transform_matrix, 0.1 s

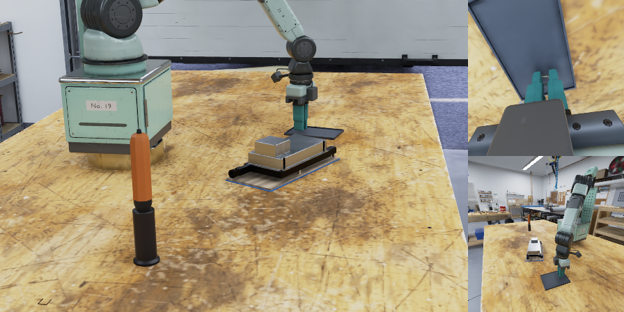R 423 300 21, 0 -1 -100, -34 -94 1, 11. Camera 637 -1728 570, -19 94 -30, 98 19 -2
matrix: 0.939 -0.345 -0.002 0.423 -0.345 -0.939 -0.006 0.300 0.001 0.006 -1.000 0.021; gripper: 0.011

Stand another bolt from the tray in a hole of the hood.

matrix: 0.939 -0.345 -0.002 0.423 -0.345 -0.939 -0.006 0.299 0.000 0.006 -1.000 0.019; gripper: 0.009
